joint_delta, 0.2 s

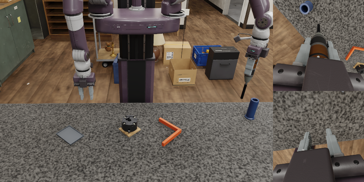R joints 14 45 51 89 0 -5 -14, 328 -254 132, -1 0 -100, 0 -100 0, 36. L joints 47 41 26 81 0 32 -2, 359 506 282, -1 -1 -100, 71 -71 0, 37. Torso joints 904. Base. Camera 1277 -32 748, -85 2 -53, 2 100 0

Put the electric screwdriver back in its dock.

R500501500500500500499500 L538545469439493544515490 B500500500
